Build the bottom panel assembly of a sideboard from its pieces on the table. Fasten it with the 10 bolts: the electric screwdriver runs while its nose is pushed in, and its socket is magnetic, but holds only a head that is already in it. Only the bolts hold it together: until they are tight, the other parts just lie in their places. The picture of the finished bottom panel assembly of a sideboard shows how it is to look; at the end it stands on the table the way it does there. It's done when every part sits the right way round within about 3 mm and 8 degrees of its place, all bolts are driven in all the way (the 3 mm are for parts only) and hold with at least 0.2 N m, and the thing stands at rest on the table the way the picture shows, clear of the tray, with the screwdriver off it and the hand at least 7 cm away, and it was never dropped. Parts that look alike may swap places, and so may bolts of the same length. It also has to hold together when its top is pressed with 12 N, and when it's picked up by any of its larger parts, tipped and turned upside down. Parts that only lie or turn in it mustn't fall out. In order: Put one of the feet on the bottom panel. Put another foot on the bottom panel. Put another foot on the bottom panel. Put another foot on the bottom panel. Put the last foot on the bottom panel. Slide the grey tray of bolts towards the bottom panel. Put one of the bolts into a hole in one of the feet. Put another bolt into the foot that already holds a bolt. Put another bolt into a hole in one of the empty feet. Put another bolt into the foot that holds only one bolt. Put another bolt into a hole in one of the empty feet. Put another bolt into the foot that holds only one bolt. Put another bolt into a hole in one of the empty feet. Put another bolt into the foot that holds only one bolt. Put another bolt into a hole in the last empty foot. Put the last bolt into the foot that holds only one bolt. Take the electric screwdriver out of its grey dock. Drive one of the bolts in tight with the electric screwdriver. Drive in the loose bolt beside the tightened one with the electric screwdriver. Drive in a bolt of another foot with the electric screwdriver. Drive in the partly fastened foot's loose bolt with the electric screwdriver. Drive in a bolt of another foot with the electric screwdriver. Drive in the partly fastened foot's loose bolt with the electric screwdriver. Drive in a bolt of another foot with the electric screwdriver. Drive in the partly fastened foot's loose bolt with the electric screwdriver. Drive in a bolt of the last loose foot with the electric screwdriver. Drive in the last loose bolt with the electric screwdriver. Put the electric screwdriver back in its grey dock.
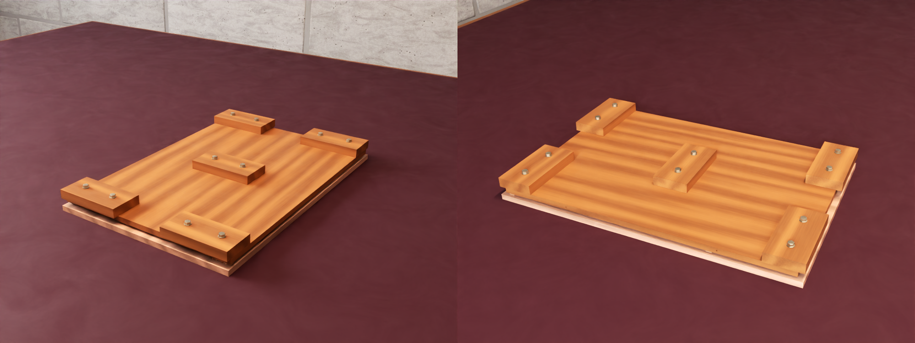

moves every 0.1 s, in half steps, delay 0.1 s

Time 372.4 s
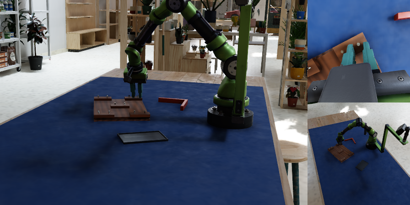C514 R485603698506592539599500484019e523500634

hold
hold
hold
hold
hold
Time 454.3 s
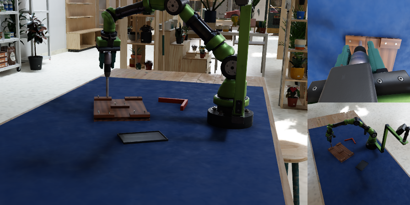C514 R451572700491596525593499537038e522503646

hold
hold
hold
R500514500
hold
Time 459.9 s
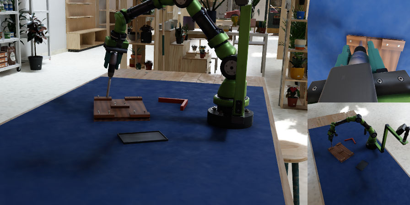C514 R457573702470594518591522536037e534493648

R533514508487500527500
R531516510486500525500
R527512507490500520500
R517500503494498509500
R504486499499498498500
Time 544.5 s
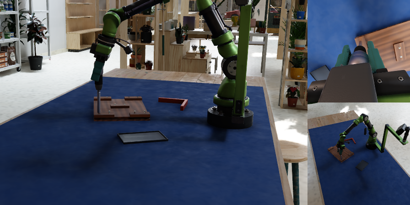C514 R448572627472596501500499600037e537489630

hold
hold
hold
hold
hold
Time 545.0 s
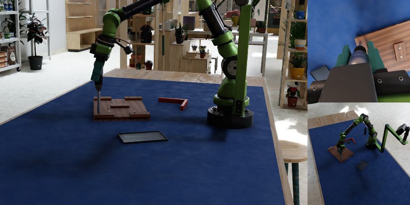C514 R448572627472596501500499600037e537489630

hold
R500514500
hold
hold
hold
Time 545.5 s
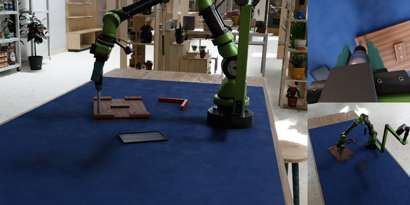C514 R448572627472596501500499600037e537489630

hold
hold
R502514499
hold
hold
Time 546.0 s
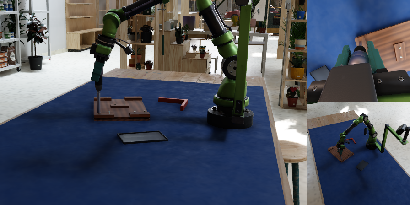C514 R448573627471596501500499600037e537489630

hold
hold
hold
R500514500
hold
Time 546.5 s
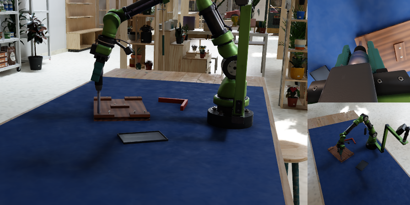C514 R448573627471596501500499600037e537489630

hold
hold
hold
hold
hold
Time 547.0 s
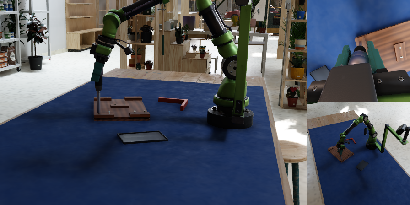C514 R448573627472596501500499600037e537489630

hold
R500514500
hold
hold
hold
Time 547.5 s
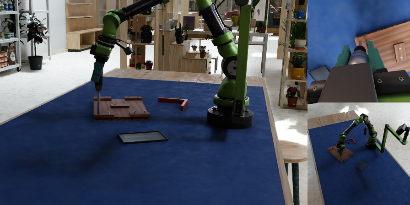C514 R448573628472596501499499600037e537489630

hold
hold
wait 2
Re496502491
hold
hold
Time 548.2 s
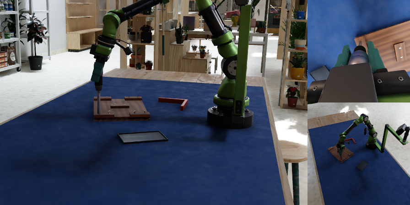C514 R448573628472596501500499600037e537489630

hold
hold
hold
hold
hold
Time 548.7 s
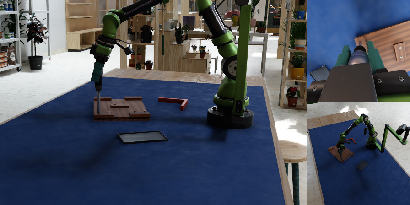C514 R448573628472596501500499600037e537489629

R502512499
R502504499
R501496502497498500500
R500500514487498499500
R503506528474500499500
R503508535468500500500
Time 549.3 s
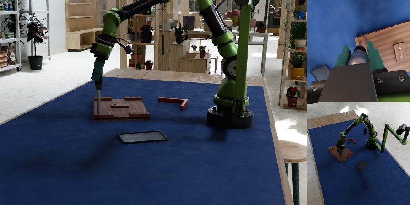C514 R448572630472596494499506600037e537489634

R503512535468500500500
R502512530470500499500
R502512530470500499500
R500514532470500499500
R501514529472500498500
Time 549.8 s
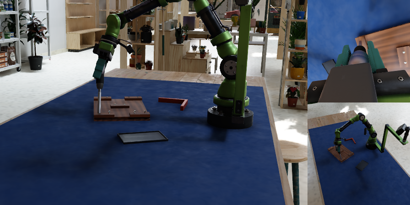C514 R448574640471589465499536593037e535493647

R500500517482500498500
R501486504494500499500
R503476493504500499500
R505472487510500500500
R511472475520500500500
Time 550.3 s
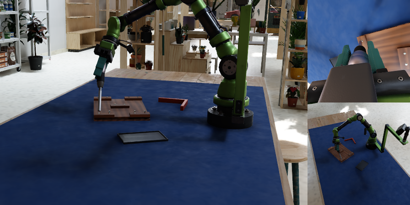C514 R449572642472586458499544590037e536493648

R519474464529502499500
R524480461533502498500
R525486460536502499500
R524492458535500497500
R521496458530500498500
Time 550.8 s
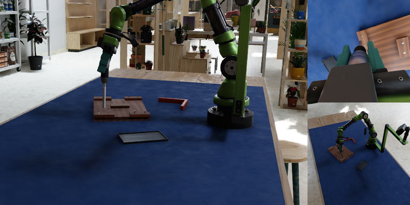C514 R455567632472595485501515599037e545486634

R517498468524500500500
R513498481516502501500
R507498490507500500500
R502498496502500499500
hold
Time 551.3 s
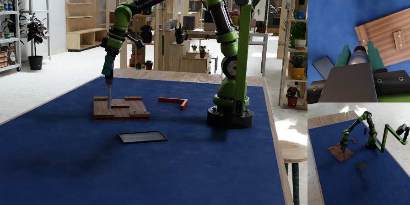C514 R458566626471596501501499600037e548484629

hold
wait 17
R500500503
R500506510
R500510517
R500510514
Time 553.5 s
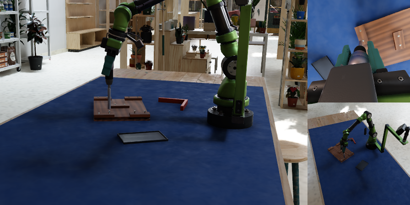C514 R458567627472596501501499600037e547484630

R500508510
R500508503
R500506500
R500504500
R498504501
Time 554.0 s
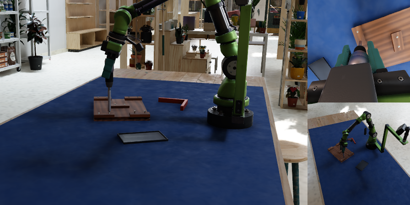C514 R458570629472596501501499600037e546485630

hold
R500502500
R500504500
R500506500
R500508500
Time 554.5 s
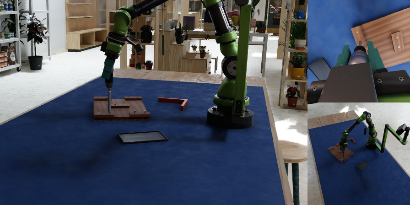C514 R458570629472596501501499600037e546485630

R500508500
hold
hold
hold
hold
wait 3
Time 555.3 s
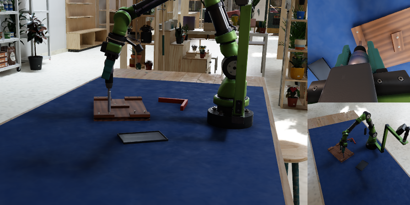C514 R458571629472596501501499600037e545485630

hold
hold
hold
hold
hold
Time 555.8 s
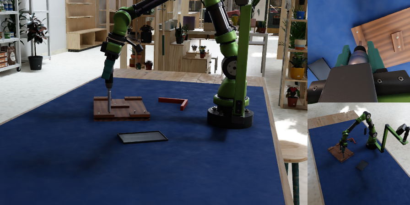C514 R458571629472596501501499600037e545485630

hold
hold
hold
hold
hold
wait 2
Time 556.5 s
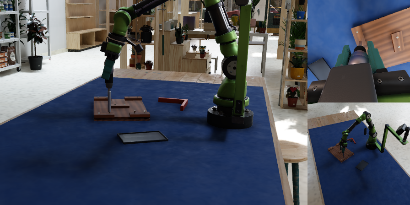C514 R458571629472596501501499600037e545485630

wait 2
R500508500
hold
R500510500
R500512500
hold
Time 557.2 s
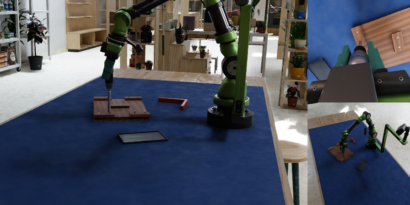C514 R458571629472596501501499600037e545485630

R500510500
R500510500
R500512500
hold
hold
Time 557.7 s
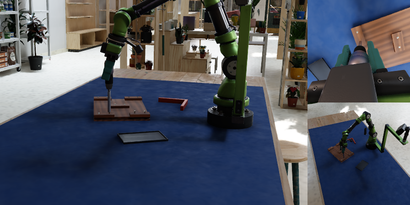C514 R458572629472596501501499600037e545485630

hold
R500512500
hold
hold
R500512500
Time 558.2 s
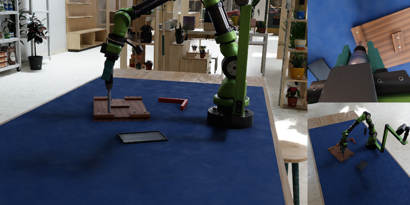C514 R458572629472596501501499600037e545485630

hold
hold
hold
R500512500
hold
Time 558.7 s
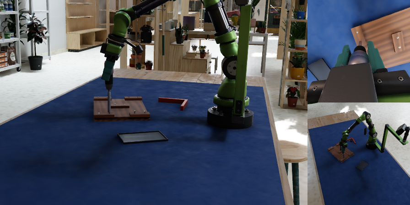C514 R458572629472596501501499600037e545485630

hold
hold
R500512500
hold
hold
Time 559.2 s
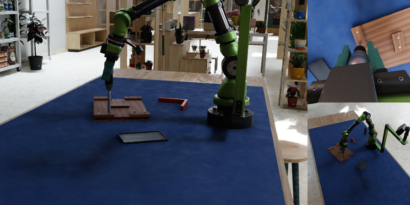C514 R458572629472596501501499600037e545485630

hold
hold
R500512500
hold
hold
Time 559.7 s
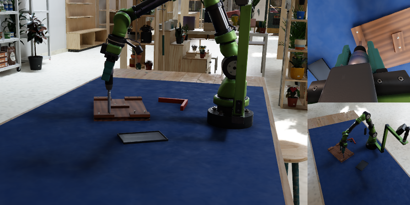C514 R458572629472596501501499600037e545485630

hold
hold
R500512500
hold
hold
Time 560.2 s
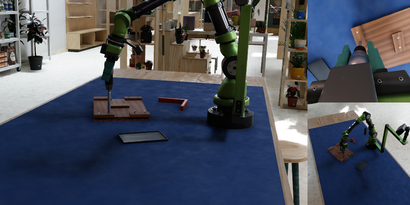C514 R458572629472596501501499600037e545485630

hold
hold
hold
R500512500
hold
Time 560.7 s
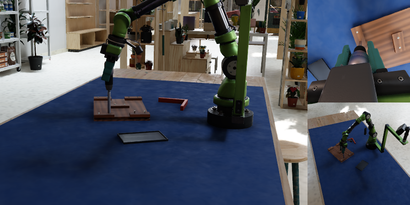C514 R458572629472596501501499600037e545485630

hold
hold
hold
hold
hold
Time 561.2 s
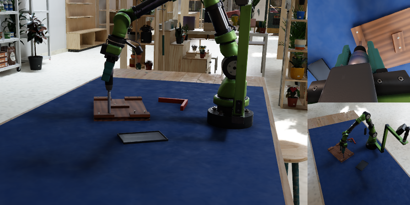C514 R458573629472596501501499600037e545485630

R500512500
hold
hold
hold
hold
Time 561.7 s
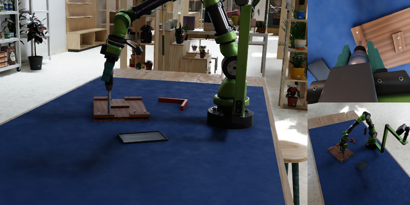C514 R458573629472596501501499600037e544485630

hold
hold
R500512500
hold
hold
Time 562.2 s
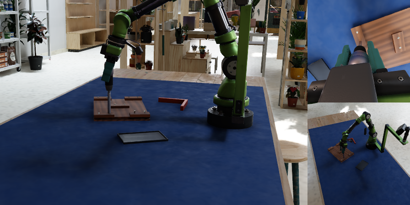C514 R458573629472596501501499600037e544485630

hold
hold
hold
hold
hold
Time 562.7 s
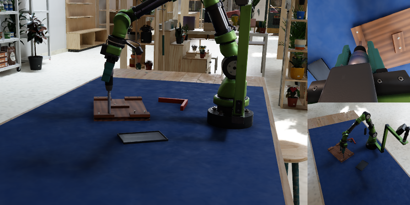C514 R458573629472596501500499600037e544485631

R500512500
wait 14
R500508500
R500500500
R500496493506500501500
R499500478519500499500
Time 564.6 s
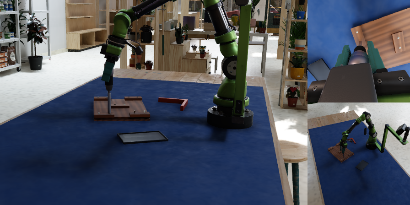C514 R458572629472596501501499600037e545485630

R500504468529500499500
R500506466532500500500
R498508467529500499500
R500512468529500499500
R500514468532498500500
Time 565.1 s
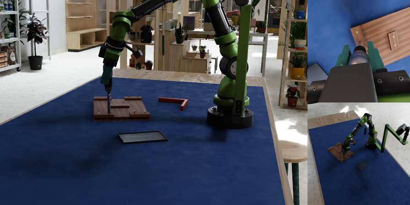C514 R458573621472593525501474597037e542487622

R500516468532498500500
R498508477524500500500
R499494491
R497480502500500500500
R495472506496500501500
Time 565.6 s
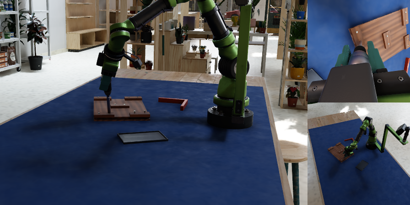C514 R458574614472584546501453588037e538490613

R492470513486500500500
R488472528476498500500
R482476540470498502500
R479482542467498502500
R480486541466498500500
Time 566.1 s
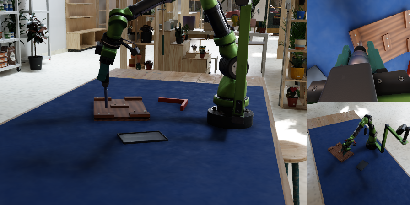C514 R454567621472592528500471596037e541487623

R481492538466500500500
R482496533471500501500
R489500525480498502500
R493500515488498501500
R497498507496500501500
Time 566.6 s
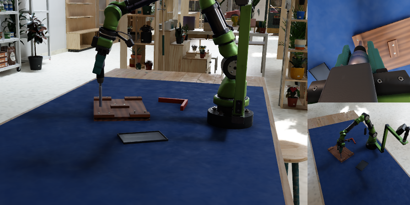C514 R449566630471596502499497600037e540488631

hold
hold
hold
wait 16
R499502496
R496510488
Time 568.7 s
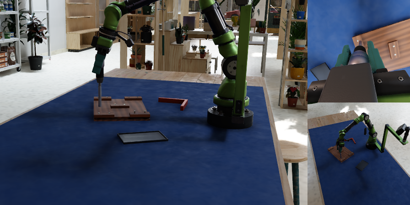C514 R449566630471596501499498600037e540488631

R497516485
R497514490
R498512494
R499510496
R500508497
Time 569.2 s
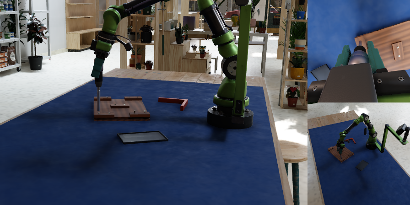C514 R448570627471596501499498600037e538489630

R500506500
R500506500
R501506502
R501508502
R500512500
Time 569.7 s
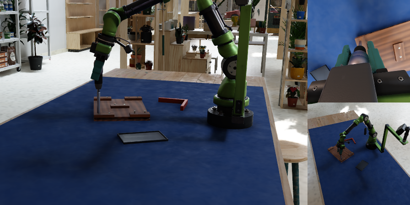C514 R448571627471596501499498600037e538489630

R502516499
R502516499
R502516499
hold
hold
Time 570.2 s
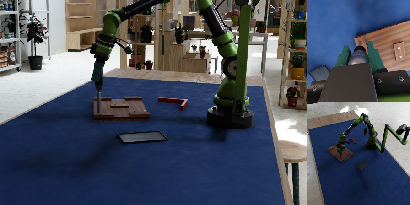C514 R448572627472596502499498600037e537489630

hold
hold
hold
hold
hold
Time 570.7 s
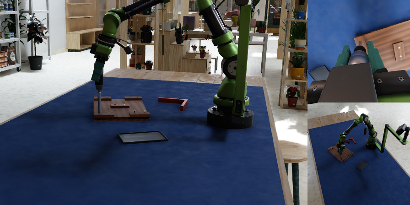C514 R448572627471596501499499600037e537489630

hold
hold
hold
hold
hold
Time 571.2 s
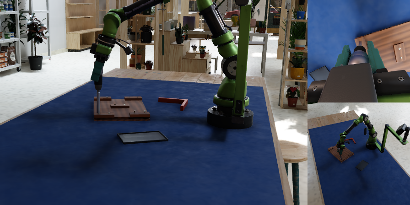C514 R449572628472596502499498600037e537489630

R498514501498500501500
hold
hold
hold
hold
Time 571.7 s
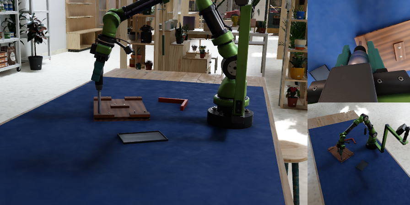C514 R448572627472596501499499600037e537489630

hold
hold
hold
R504504499
R501494494
